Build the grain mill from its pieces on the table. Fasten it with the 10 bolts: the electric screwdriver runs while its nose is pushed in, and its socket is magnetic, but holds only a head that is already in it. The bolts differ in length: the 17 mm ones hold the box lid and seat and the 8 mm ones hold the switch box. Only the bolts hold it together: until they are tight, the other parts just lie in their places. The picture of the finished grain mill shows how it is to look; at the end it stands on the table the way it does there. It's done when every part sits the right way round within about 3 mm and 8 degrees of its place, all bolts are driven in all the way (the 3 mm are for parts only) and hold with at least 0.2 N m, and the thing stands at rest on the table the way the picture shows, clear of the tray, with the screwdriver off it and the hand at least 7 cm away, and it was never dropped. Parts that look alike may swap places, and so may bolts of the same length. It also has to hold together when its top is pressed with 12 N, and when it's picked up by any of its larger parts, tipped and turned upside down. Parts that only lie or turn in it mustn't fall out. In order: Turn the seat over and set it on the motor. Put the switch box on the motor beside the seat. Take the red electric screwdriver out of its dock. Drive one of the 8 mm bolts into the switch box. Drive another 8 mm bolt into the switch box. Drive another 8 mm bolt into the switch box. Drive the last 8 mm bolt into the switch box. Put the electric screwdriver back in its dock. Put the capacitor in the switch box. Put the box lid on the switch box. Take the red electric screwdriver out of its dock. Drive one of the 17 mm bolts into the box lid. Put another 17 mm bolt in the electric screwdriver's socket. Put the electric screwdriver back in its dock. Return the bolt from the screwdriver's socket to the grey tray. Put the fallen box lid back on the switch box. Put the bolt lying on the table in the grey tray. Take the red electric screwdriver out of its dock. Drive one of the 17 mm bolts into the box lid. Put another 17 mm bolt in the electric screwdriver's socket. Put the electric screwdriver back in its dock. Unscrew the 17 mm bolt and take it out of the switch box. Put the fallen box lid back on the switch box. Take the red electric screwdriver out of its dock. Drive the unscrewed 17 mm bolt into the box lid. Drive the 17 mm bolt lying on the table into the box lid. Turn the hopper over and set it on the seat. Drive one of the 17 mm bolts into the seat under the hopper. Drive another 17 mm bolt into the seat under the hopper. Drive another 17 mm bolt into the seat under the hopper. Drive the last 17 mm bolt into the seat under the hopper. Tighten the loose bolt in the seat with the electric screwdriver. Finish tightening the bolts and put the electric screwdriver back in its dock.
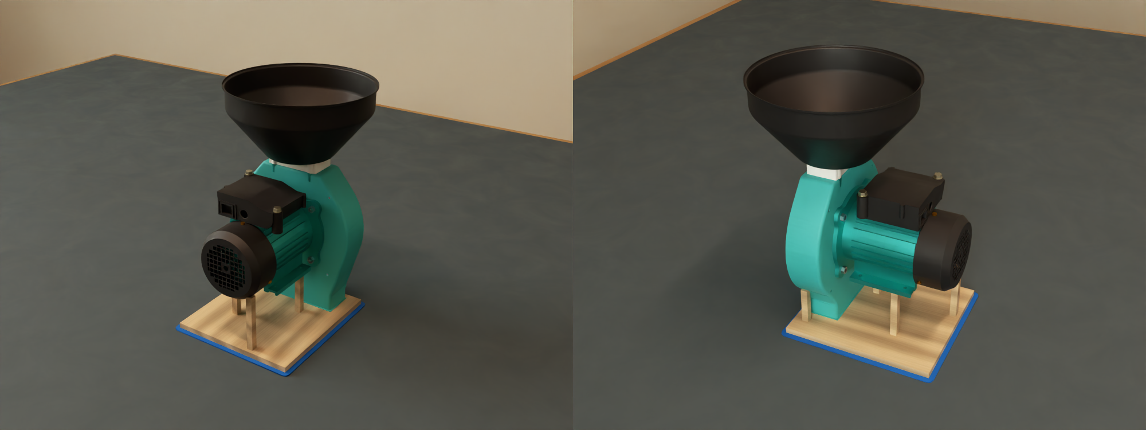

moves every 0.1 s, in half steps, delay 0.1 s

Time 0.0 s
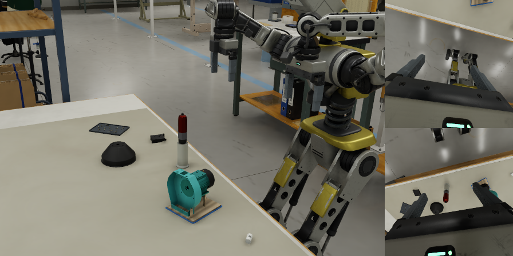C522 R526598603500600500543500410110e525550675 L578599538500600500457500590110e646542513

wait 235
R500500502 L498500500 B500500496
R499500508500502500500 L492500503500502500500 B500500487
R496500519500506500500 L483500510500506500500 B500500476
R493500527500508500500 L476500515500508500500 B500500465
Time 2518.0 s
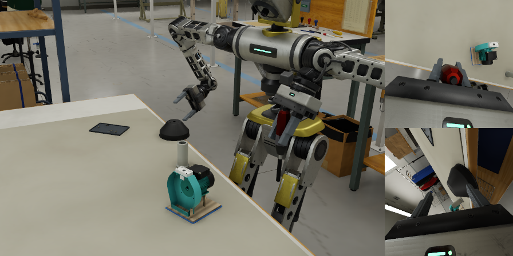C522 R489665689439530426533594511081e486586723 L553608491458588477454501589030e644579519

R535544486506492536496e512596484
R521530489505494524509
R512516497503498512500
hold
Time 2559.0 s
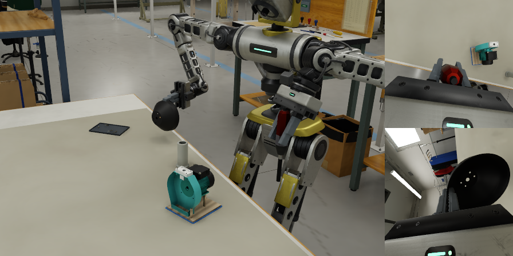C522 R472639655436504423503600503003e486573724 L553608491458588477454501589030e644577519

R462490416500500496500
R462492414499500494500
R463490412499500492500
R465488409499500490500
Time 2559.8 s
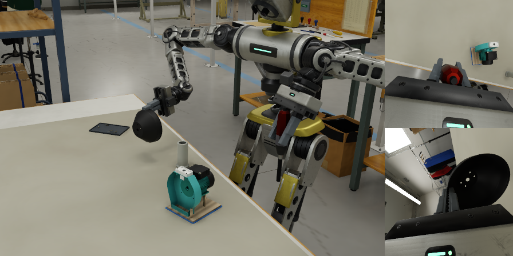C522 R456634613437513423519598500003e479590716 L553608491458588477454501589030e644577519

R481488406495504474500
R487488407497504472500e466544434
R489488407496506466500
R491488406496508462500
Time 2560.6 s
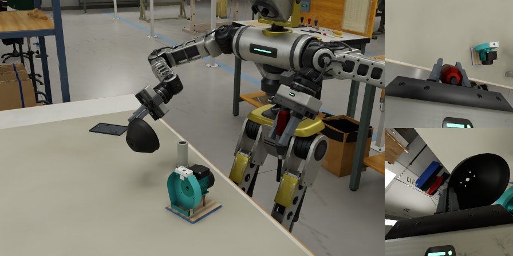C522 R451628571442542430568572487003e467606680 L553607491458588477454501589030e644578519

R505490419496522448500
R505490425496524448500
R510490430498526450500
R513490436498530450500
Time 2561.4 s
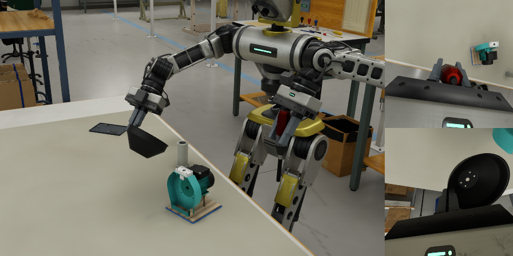C522 R456625542462579451585508447003e471603638 L553608491458588477454501589030e644578519

R526490467505540459500
R529490470507542461500
R535490474508544463500
R540490479510544465500
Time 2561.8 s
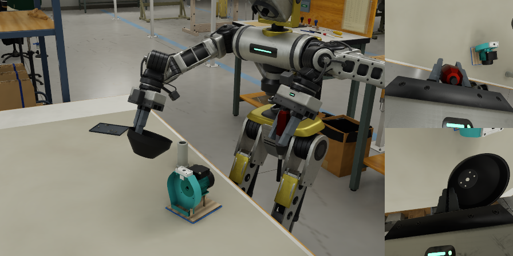C522 R462623535473589464566490425003e477599625 L553608491458588477454501589030e644578519

R543490485512546466500
R545490489514546468500
R545490493515544472500
R539492493513540476500
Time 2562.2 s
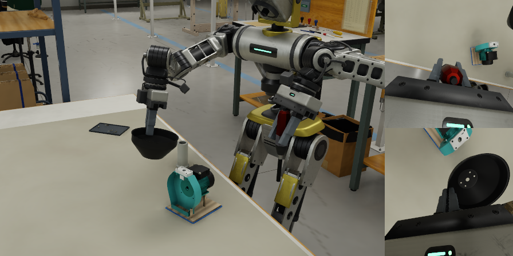C522 R473621532489598483528487405003e489589609 L553608491458588477454501589030e644578519

R530494494510530483500
R518494496507518489500
R508496499504508496500
hold
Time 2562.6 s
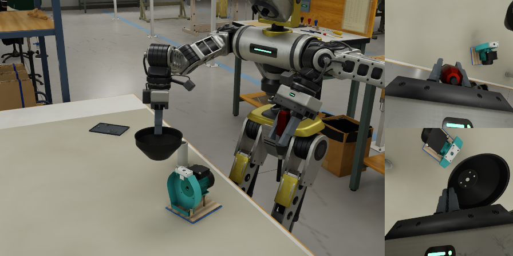C522 R477620531496599490511491401003e495584605 L553608491458588477454501589030e644578519

hold
hold
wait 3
R500498500500502500500
hold
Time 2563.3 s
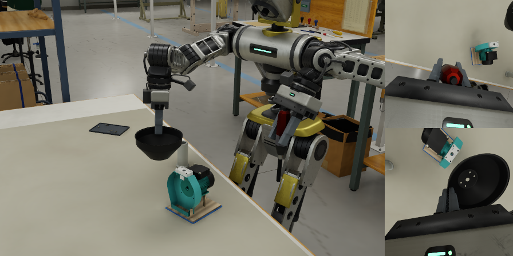C522 R477620531496599491510491401003e495584605 L553608491458588477454501589030e644578519

hold
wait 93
R504502502
R511504505
R519510510
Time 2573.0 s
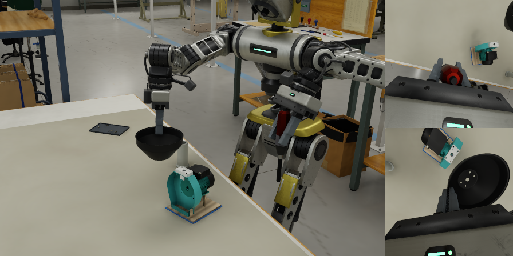C522 R478620531496599491510491401003e495584605 L553608491458588477454501589030e644578519

R530516515e482536518
R543524521500502498500
R551528526
R551530524
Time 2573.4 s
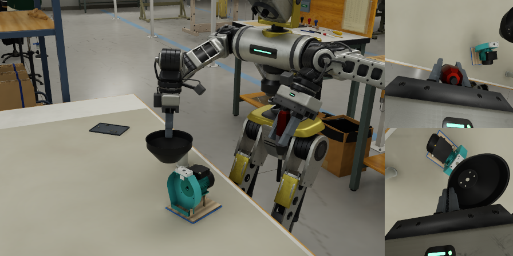C522 R486624535496599490509491401003e491592608 L553608491458588477454501589030e644578519

R541532519500502498500
R528532513e496524515
R515530506
R506524503e495506507
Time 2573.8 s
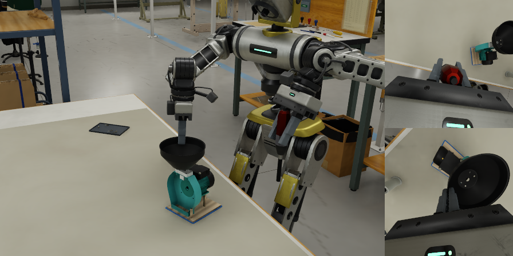C522 R494632539497599490508491401003e490602612 L553607491458588477454501589030e644578519

R502516500
R500506500
R502504500
R500502500
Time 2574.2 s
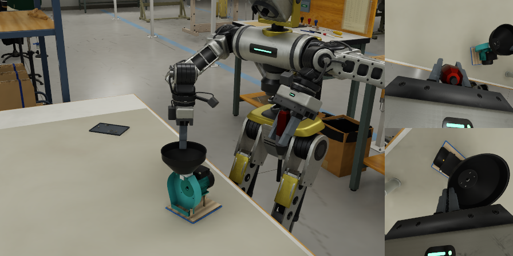C522 R494635539497599490508491401003e490602613 L553608491458588477454501589030e644578519

hold
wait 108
R500498500
R500496500
hold
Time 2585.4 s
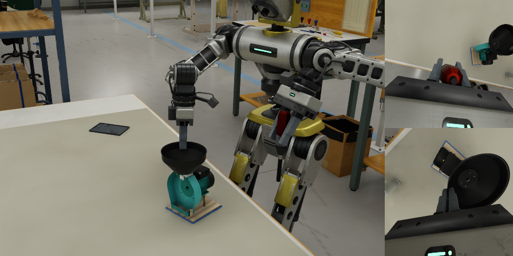C522 R494635539497599490508491401003e490602613 L553608491458588477454501589030e644578519

hold
hold
R502502502
hold
R500502502
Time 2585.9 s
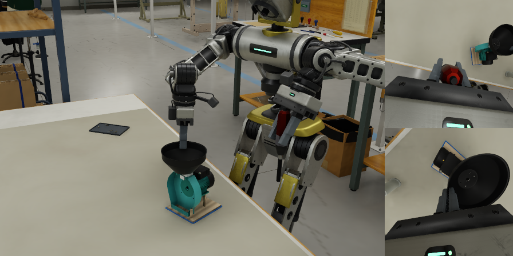C522 R494635539497599490508490401003e490603613 L553608491458588477454501589030e644578519

hold
R500500500
hold
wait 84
R500500500500500500514
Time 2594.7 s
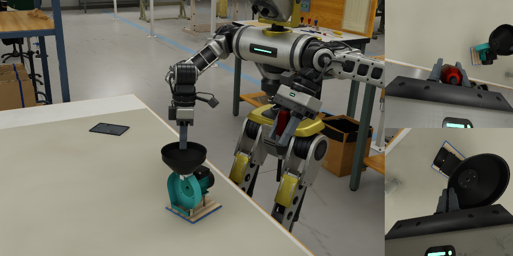C522 R494635539497599490508490401003e490603613 L553608491458588477454501589030e644578519

R500500500500500500511
hold
hold
hold
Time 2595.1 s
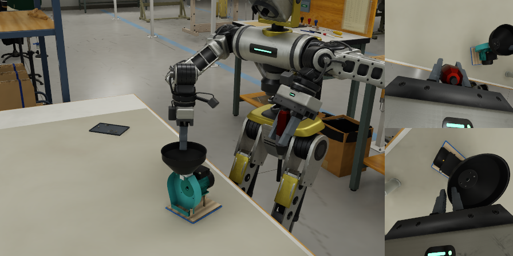C522 R494635539497599490508490401014e490603613 L553608491458588477454501589030e644578519

R500496502
R500492502
R500484502
R500474502
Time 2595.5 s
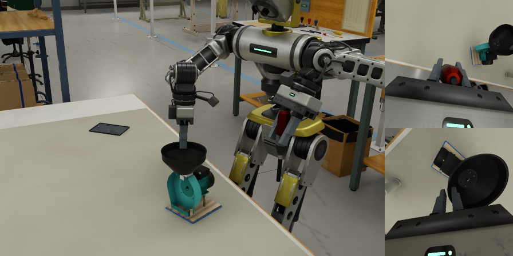C522 R494633539497599490508490401014e490602613 L553608491458588477454501589030e644578519

R502462504e490474497
R503452506e484462500
R501450506e484458500
R500454504e486460500
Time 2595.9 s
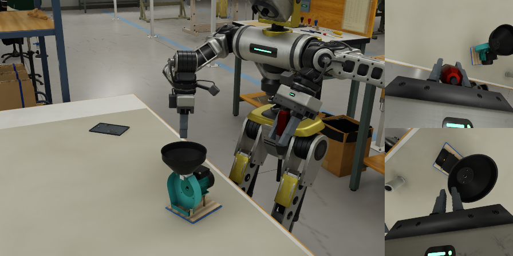C522 R495623540497599490508490401014e487595612 L553607491458588477454501589030e644578519

R500468504
R500480502e494480501
hold
R500498500
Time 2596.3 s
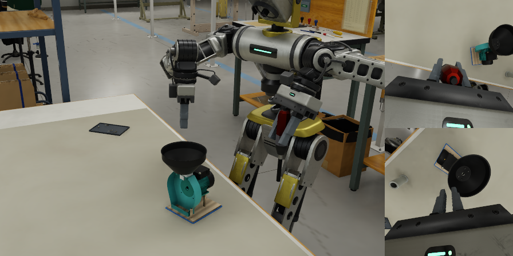C522 R495618541497599490508490401014e486590612 L553607491458588477454501589030e644578519

hold
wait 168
R498500504
R491502513500498500500e487498512
R483506526e473496525
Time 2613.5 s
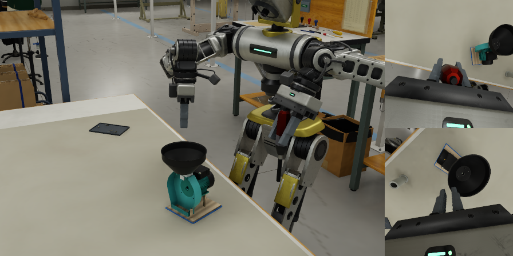C522 R495618541497599490508490401014e484590614 L553608491458588477454500589030e644577519

R473510543500496500500e457496543
R465512561502494500500e445490561
R456516572502494500500e438482576
R451520580502494500500e443484583
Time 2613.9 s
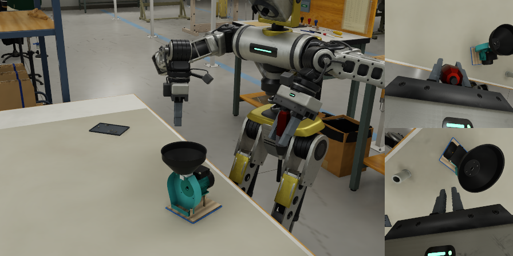C522 R488621552497599491512491401014e473588627 L553608491458588477454500589030e644578519

R449518583504492500500
R452518584504492500500
R449522583502492500500
R449520581502492500500e474506586
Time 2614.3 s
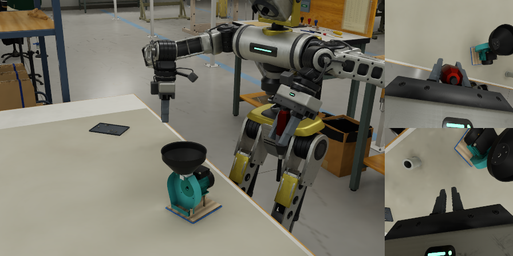C522 R477625570497600492518493402014e464590646 L553608491458588477454500589030e644577519

R449518581504494500500
R449518581504494500500
R449518581502492500500
R449520581502492500500
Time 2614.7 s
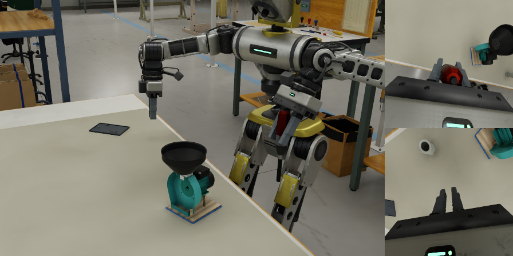C522 R465630589498600494523494403014e461591665 L553607491458588477454501589030e644578519

R449518581502494500500
R449518583502494500500
R449518583502492500500
R449518583504492500500
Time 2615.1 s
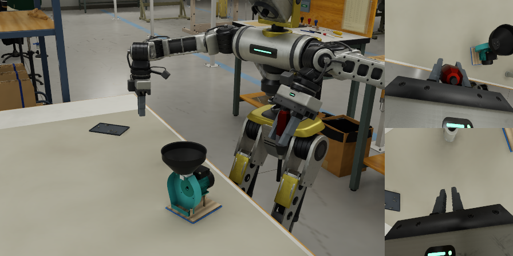C522 R454634607498600494529495404014e463591683 L553608491458588477454500589030e644578519

R451520582504494500500e516486567
R451520580502494500497
R449520581502492500496
R449522581502492500500
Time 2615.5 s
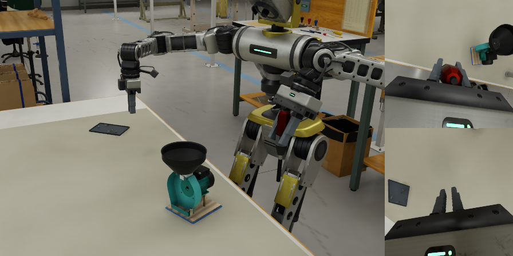C522 R444637623499600496533497406011e466588694 L553608491458588477454500589030e644578519

R449520583502494502500
R452518584502494502500
R451518582502492500500
R451520580502492500500
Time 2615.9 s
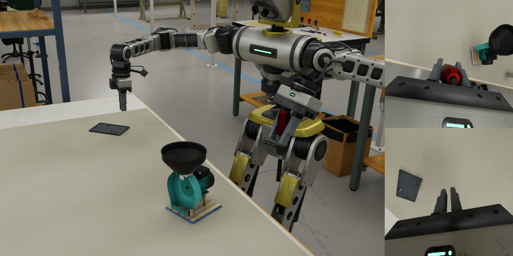C522 R432642644499600497539498408010e472586707 L553608491458588477454501589030e644578519

R451520580502492500500
R449520581502494500500
R449520581502494500500
R453518578502492500500
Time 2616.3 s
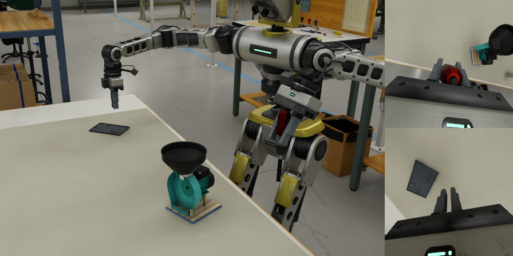C522 R421647662500600499544499410010e474585710 L553608491458588477454501589030e644578519

R458516569502494502500
R464514555502496502500
R476510537502496500500
R486506522
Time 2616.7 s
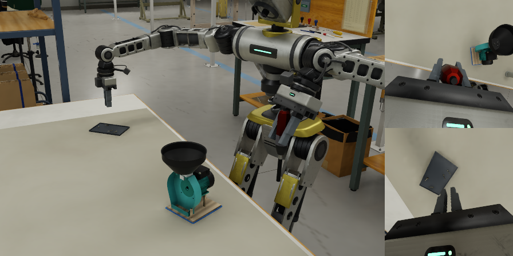C522 R412650676500600500548500412010e474585710 L553608491458588477454501589030e644578519

hold
R500500502
hold
hold
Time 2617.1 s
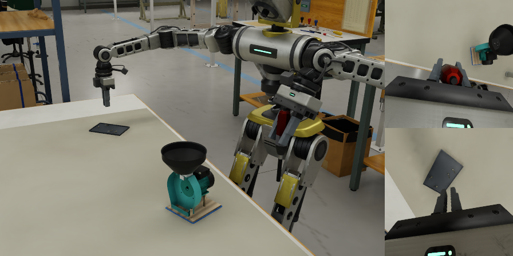C522 R411651678500600500549500413010e474585710 L553608491458588477454501589030e644578519

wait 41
R500504500 L500502500
R500516500 L500514500e502514500
R500532500e500526500 L500532502e502534500
R500546500e500542500 L500544502e500548500
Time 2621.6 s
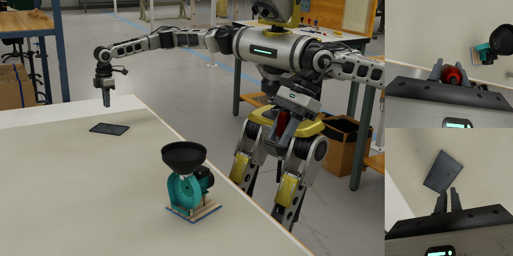C522 R411654677500600500549500413010e474588710 L553610491458588477454501589030e644582519

R498552500e500552500 L500550500e500554500
R500556500e500556500 L500552500e500556500
R500550500e500554502 L500550500e500552500
R500542502e500546502 L500542502e500544500
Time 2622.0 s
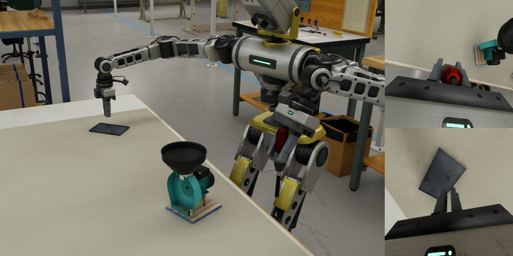C522 R411666677500600500549500413010e474600710 L553622491458588477454500589030e644594519

R500530500 L500528502e500532500
R500514500 L500512500
hold
hold
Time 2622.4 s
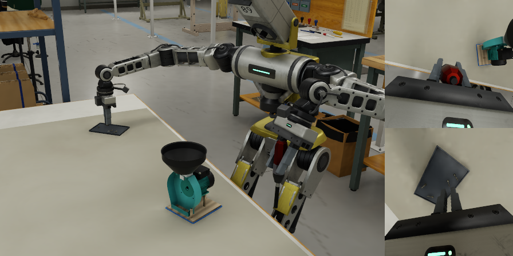C522 R411671677500600500549500413010e474604710 L553627491458588477454501589030e644598519

hold
hold
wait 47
R500502500
R500506500
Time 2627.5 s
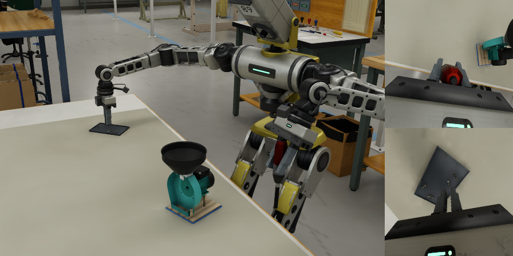C522 R411671677500600500549500413010e474604710 L553628491458588477454501589030e644598519

R500514500
R498522500500498500500
R498528500
R500528498
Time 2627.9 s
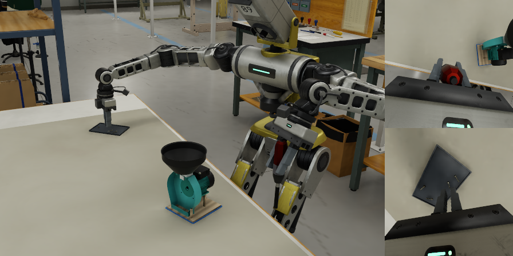C522 R411675677500600500550500413010e474606709 L553628491458588477454501589030e644598519

R500524500
R500518500
R500514500
R500510500
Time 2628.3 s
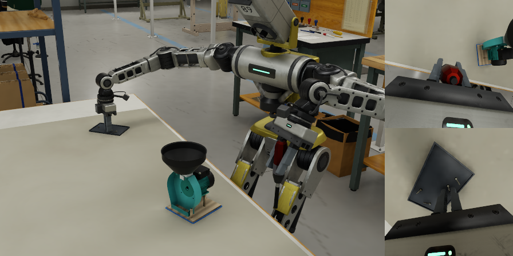C522 R411680677500600500550500413010e473607708 L553628491458588477454501589030e644598519

hold
R500502500
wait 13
R500502500502500500497
hold
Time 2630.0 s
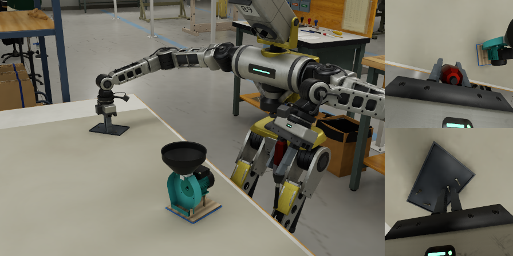C522 R411680677500600500550500413010e473608708 L553628491458588477454501589030e644598519

hold
R500502502500500500497
hold
hold
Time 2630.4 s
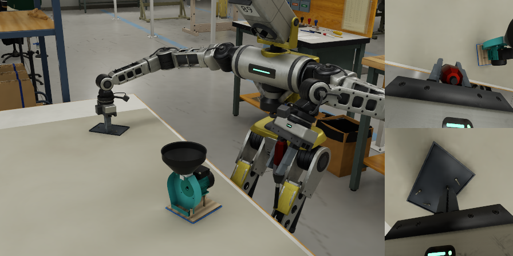C522 R411680677500600501550501413002e473608708 L553628491458588477454501589030e644598519

R500500500
R500492500
R500480500498500500509
R500470502
R500470500500500500500
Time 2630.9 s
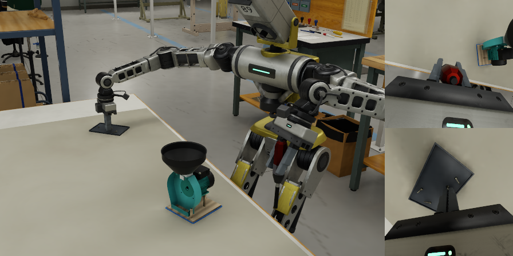C522 R411676678500600500550500413002e474606709 L553628491458588477454501589030e644598519

R498476500500500500509
R500486500
R500494500
hold
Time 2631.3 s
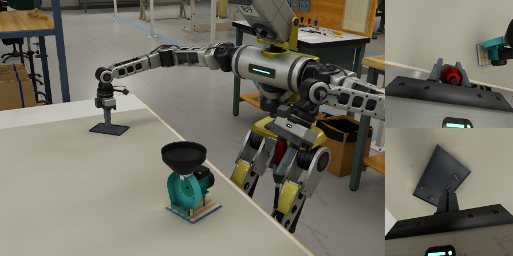C522 R411673677500600500550500413002e474605710 L553628491458588477454501589030e644598519

hold
hold
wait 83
R504500496500502500500 L498494502
R508498485498504498500 L493484507
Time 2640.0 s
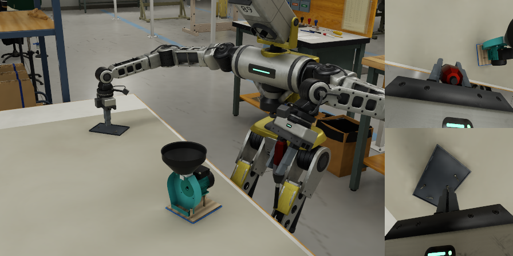C522 R411673677500600500549500413002e474605710 L553627491458588477454501589030e644598519

R515492470493510495500 L485470512
R524488451487518489500 L474452519
R534484434482522486500 L463436527
R541482423480526482500 L455426531
